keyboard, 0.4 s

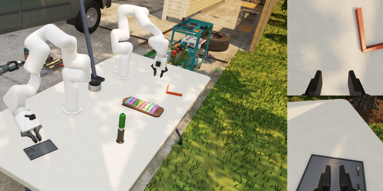R -453 940 1083, 66 54 -52, -62 0 -79, 15. L 225 860 1884, 0 100 0, 91 0 -42, 45. Camera 1010, 6 49 87, 99 -12 0

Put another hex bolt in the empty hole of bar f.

R> a20 f20 s9 k1 e2 l1
